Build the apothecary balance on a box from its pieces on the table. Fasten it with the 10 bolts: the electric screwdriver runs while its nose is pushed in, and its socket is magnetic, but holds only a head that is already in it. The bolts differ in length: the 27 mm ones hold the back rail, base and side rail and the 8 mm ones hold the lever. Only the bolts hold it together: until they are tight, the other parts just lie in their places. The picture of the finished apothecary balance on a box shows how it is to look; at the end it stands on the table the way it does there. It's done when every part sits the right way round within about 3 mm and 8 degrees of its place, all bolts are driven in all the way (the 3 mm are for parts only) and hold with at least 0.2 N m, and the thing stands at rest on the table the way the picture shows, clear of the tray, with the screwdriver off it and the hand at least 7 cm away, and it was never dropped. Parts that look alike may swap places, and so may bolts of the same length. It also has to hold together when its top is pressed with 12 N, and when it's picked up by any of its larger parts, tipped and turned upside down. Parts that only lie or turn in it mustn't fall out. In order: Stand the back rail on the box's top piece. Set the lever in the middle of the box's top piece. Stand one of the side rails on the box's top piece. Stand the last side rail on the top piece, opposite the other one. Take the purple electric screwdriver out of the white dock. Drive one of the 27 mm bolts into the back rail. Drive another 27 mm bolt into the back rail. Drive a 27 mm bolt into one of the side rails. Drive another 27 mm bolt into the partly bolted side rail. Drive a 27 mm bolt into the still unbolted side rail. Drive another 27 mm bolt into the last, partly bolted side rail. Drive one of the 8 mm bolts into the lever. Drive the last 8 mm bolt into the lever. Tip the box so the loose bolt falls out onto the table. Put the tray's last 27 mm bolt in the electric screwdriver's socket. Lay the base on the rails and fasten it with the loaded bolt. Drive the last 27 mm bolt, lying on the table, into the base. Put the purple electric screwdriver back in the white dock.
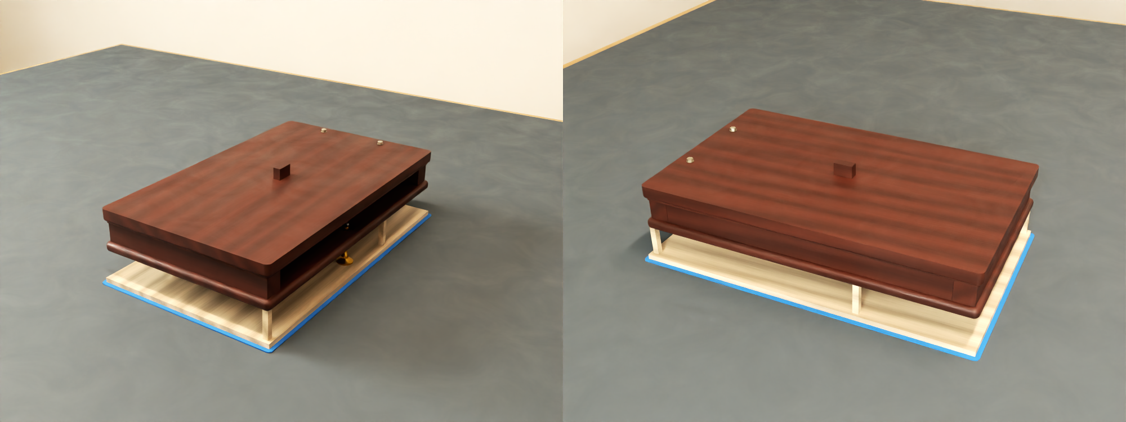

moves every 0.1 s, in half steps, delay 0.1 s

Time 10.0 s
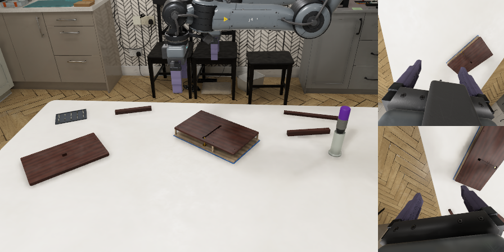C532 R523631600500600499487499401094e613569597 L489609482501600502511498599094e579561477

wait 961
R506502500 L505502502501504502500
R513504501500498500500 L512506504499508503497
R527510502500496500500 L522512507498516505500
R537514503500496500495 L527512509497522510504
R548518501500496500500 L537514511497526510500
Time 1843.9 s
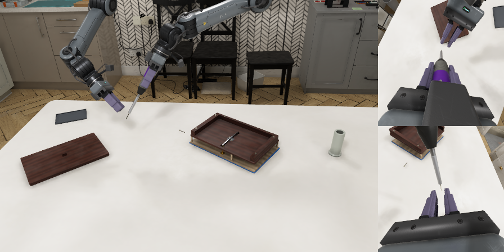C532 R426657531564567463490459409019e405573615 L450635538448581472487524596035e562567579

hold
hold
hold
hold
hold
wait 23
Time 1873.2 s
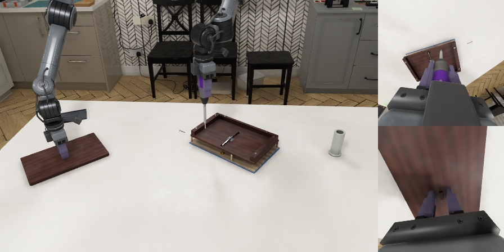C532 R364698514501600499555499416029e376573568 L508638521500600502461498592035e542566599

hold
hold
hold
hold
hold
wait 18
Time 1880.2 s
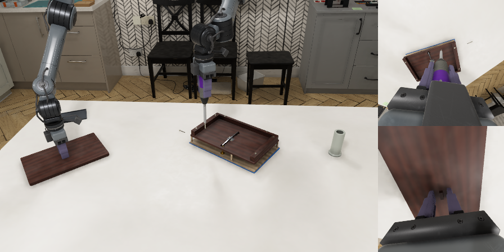C532 R364698514501600499555499416029e376573568 L508638521500600502461498592035e542566599

hold
hold
hold
hold
hold
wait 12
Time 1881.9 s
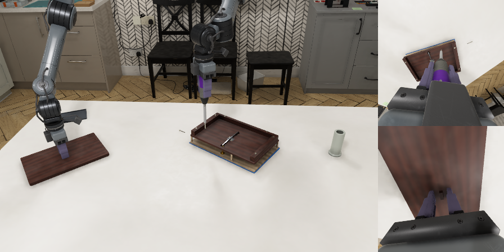C532 R364698514501600499555499416029e376573568 L508638521500600502461498592035e542566599

hold
hold
hold
hold
hold
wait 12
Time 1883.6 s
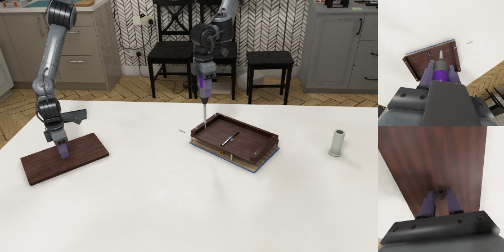C532 R364698514501600499555499416029e376573568 L508638521500600502461498592035e542566599

hold
hold
hold
hold
hold
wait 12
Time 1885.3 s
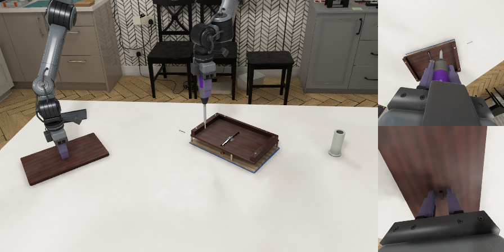C532 R364698514501600499555499416029e376573568 L508638521500600502461498592035e542566599

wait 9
R499498498
hold
R500498500
R501500502500500500470
hold
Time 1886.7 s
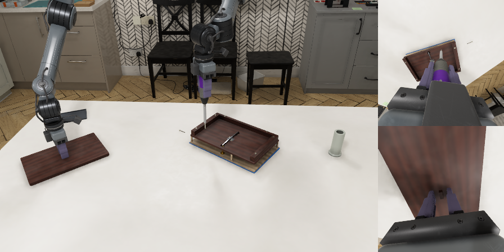C532 R364697514501600499555499416029e376573568 L508638521500600502461498592035e542566599

R500500500
hold
hold
hold
hold
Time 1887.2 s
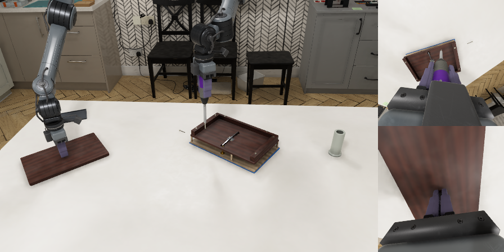C532 R364697514501600499555499416007e376573568 L508638521500600502461498592035e542566599

R500498500
R500492500
R500480500
R497468499
R502458499500502500500
R511452500500504500500
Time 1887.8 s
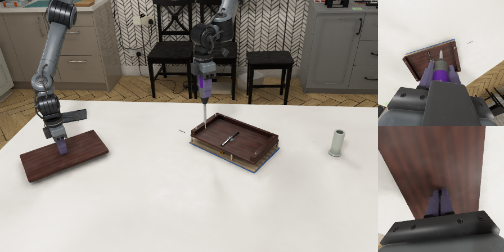C532 R364693514501600499554499416007e375573573 L509638521500600502461498592035e542566599

R526456505500506500500e496502545
R539464511500512500500
R551472516500516500500
R564478520500518500500
R568482521500520500500
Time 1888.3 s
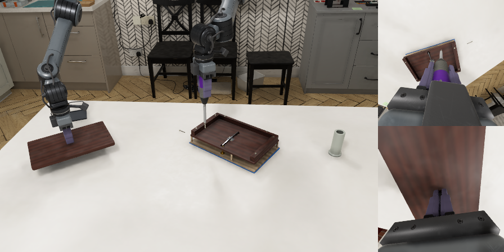C532 R375683517500600499545499411007e376574586 L508638521500600502461498592035e542566599

R572484519500522500500
R572488519500522500500
R571492524499522498500
R570490524499520498500
R571484522500520500500e523500525
